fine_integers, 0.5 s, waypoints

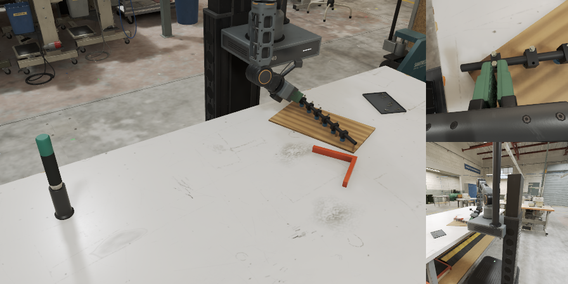R 366 -77 55, 15 80 -59, 99 -15 4, 6. Base. Camera 1317 -970 732, -71 41 -57, 50 86 -1
36611,-7675,5515,-17929,-15745,-9599,602,0,0,0

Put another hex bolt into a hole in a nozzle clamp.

36644,-7694,5095,-17925,-15745,-9604,0,2,0,2
